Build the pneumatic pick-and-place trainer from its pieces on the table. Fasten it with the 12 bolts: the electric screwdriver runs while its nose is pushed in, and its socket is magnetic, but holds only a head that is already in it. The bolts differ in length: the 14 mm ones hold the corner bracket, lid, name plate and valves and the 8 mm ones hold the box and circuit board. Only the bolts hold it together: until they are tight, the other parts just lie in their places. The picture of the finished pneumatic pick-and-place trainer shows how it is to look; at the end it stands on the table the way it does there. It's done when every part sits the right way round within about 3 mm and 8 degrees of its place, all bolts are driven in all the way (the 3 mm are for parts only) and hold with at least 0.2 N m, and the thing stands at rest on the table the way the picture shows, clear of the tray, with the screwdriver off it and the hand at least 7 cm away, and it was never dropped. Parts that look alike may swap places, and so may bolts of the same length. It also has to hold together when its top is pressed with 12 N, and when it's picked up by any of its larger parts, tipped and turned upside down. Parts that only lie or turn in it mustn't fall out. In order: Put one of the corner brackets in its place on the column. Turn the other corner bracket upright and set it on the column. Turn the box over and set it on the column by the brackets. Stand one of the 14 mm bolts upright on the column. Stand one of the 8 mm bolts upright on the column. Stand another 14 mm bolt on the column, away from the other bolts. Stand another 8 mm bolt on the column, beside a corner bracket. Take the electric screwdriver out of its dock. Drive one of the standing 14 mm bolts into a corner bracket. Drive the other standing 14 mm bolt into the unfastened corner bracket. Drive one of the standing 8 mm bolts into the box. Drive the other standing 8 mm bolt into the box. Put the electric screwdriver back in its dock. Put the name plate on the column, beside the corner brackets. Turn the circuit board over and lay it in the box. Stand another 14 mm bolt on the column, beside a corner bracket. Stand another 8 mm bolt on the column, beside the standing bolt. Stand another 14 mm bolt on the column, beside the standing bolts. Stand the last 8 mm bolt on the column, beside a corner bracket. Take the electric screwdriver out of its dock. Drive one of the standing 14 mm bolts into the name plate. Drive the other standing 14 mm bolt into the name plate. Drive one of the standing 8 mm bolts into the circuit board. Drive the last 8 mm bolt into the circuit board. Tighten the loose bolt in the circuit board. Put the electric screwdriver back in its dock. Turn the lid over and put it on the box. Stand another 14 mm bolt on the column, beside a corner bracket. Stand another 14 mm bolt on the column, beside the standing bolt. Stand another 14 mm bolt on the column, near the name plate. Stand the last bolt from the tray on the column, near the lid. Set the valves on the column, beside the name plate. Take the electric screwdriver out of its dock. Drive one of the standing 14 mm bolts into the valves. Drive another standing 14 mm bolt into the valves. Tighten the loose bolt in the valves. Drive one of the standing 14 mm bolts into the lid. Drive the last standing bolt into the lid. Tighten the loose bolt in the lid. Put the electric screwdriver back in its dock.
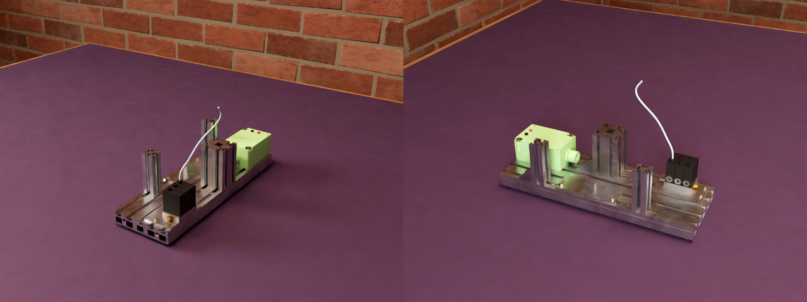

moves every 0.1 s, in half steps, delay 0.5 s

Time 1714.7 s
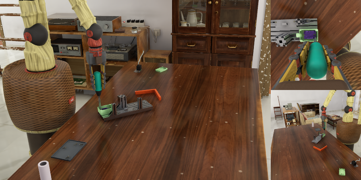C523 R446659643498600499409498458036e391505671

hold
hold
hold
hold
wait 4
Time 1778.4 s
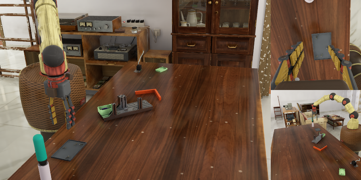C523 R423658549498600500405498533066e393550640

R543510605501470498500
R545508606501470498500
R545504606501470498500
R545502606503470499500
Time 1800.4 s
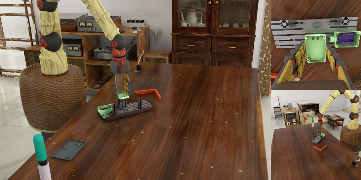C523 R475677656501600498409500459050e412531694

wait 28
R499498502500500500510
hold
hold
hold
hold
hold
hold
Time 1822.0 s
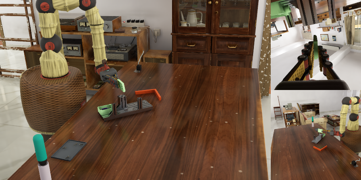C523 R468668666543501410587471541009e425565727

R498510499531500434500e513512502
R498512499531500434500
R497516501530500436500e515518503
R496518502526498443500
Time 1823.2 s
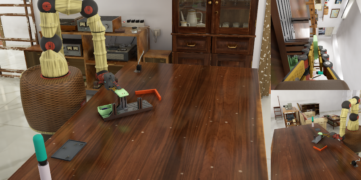C523 R470680667543499410500400501009e430576729

hold
R498498499
R498500496501500498500
R496504495
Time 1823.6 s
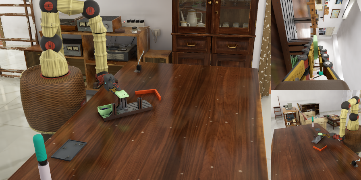C523 R469681667543500410500400500009e430576729

R496506495
R497508498
R498508499
R498508499
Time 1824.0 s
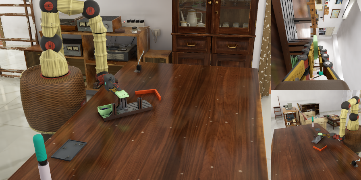C523 R470681667543500410500400500009e430576728

R498506499
R496506499
R496504499
R497502498
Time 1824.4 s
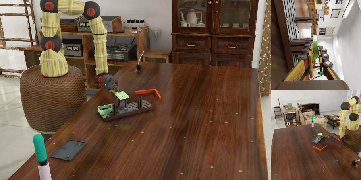C523 R469683667543500410499400500009e431578728

R498496499
hold
hold
hold
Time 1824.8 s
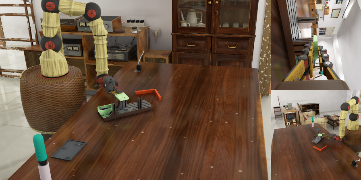C523 R469684667543499410499400500009e432580728

hold
hold
hold
hold
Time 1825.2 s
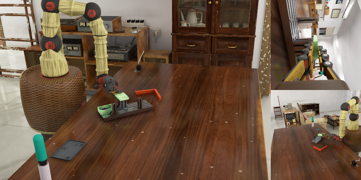C523 R469684667543500410499400500009e431579728

R497498498500500500514
R497498498500500500513
hold
hold
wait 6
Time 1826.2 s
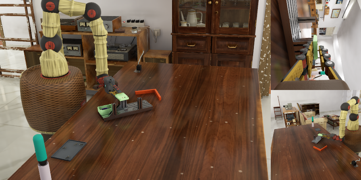C523 R469684667543500410499400500022e431579728

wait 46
R493498510
R484500528
R481488533506504499510
R487468520516512494500
R496454502529522488517
R500458493542532484500
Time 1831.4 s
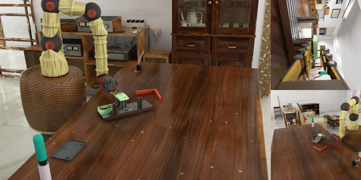C523 R469684667543500410499400500023e431579729

R501462491550538483520
R503462492554540480500
R502462489554542480508
R503462485554542480500
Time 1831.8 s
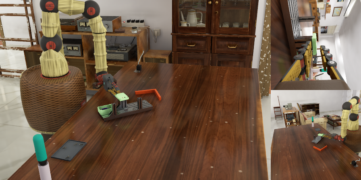C523 R467681672538505408497400493024e426570733

R504466483554540480507
R505468482554540480500
R504470479554540480507
R505470477552540479500
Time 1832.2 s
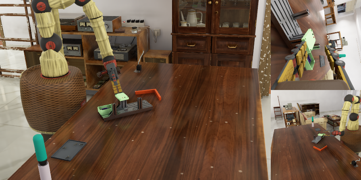C523 R467673671514538409476412460053e414550727

R508472477551540481500
R510474478553540482500
R512476474553540482500
R512478472552540479500
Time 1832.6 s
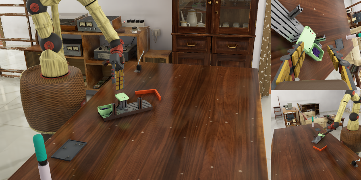C523 R468668668499565424454432442063e404537719

R512484472552540479500
R512490472551538481500
R512508472542532484500
R510532473525520490500
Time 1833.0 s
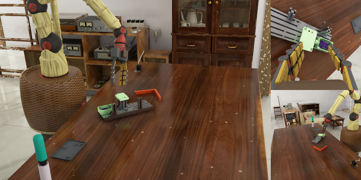C523 R471662663492591459427467440066e400530712

R505544482512508496500
R501536491
R498518499
R497506501
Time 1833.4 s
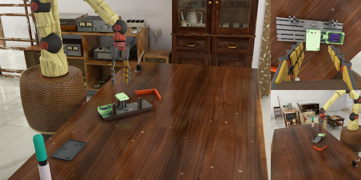C523 R475660657499600494411496455066e401529702

hold
hold
hold
hold
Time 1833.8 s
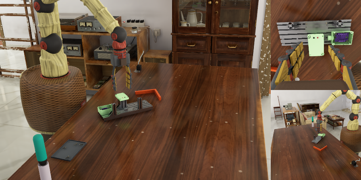C523 R476668654500600499409500458066e405532697

hold
hold
hold
hold
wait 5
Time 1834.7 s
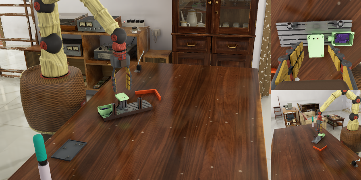C523 R476668654500600499409500458066e406532697

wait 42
R497510501
R497530498
R497540498
R497536498
R497530501
R497526501
R498516499
hold
hold
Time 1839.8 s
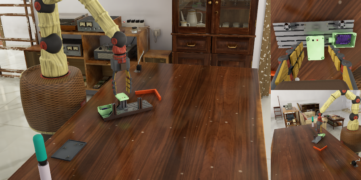C523 R476674654500600499409500458066e409535695

R497496501500500500480
hold
hold
hold
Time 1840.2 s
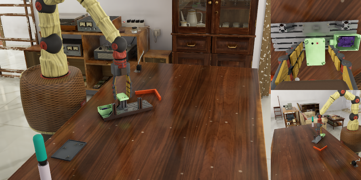C523 R476679654500600499409500458066e411537693

hold
hold
hold
hold
R499498502501500498493
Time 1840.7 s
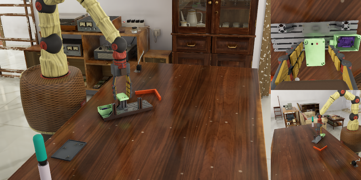C523 R476679654500600499409500458056e411537693

R499498502501500498504
R497498501
hold
hold
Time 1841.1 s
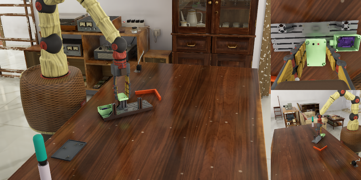C523 R475679654500600499409500458051e411537693

hold
hold
hold
hold
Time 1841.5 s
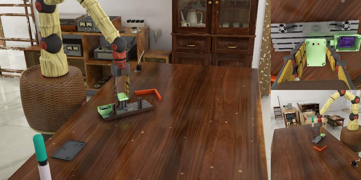C523 R476679654501600500409500458051e410537693

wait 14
R499492502
R500476500
R497462498498502499500
R488462492500510500500
R476474489500522500500
R470486487500544500500
R468490486500560500500
R468494486499568502500
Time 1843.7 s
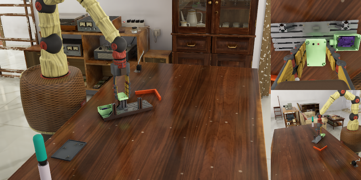C523 R476677654501600499409500458051e409535695

R468496486499568502500
R467498485500568500500
R467498485500570500500
R466502487500570500500
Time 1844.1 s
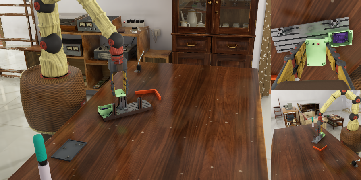C523 R470672651501600499401501486051e404533695

R466506487500568500500
R466508487500568500500
R467508485500568500500
R468510486500568500500
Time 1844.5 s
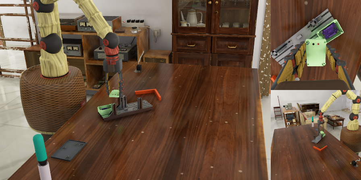C523 R464672647500600499406500535051e401532695

R470514487499560502500e494510494
R470520487499538502500
R471526490
R480528494
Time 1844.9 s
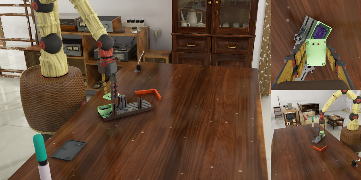C523 R456674643500600500434500575051e399532694

R491528499498500499500
R497524501
R499516502
R498508503500500500500
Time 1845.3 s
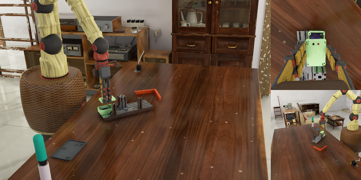C523 R451678641499600500458499591051e398534692

hold
R499496502
hold
hold
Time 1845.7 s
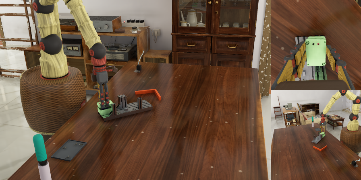C523 R449684640499600500459500591051e400536690

hold
hold
hold
hold
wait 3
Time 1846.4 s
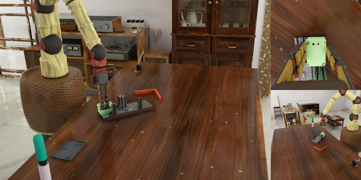C523 R449685640499600500459500591051e400536689

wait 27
R499498502
R501500503
R501502503
R501504503
R498506503
R499506502
R499504502
R500502500
R497496501
hold
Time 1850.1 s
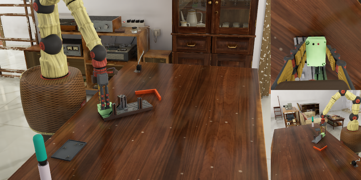C523 R449686641499600500459500591051e401537689

hold
R499498502
hold
hold
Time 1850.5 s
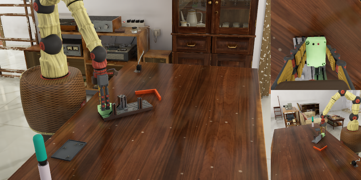C523 R449687641499600500459500591051e401537688

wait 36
R499496502
R501496503
hold
hold
hold
hold
hold
hold
